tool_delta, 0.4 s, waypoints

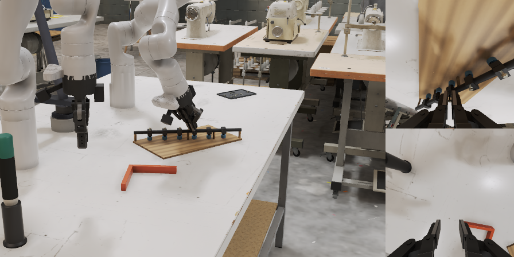R -250 394 1141, 0 100 -1, -15 1 99, 34. L 2 497 1569, 31 85 43, -80 -1 59, 6. Camera 1326, 0 31 95, 100 -1 0

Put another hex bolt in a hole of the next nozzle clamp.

R500500500 L501499502500500500494
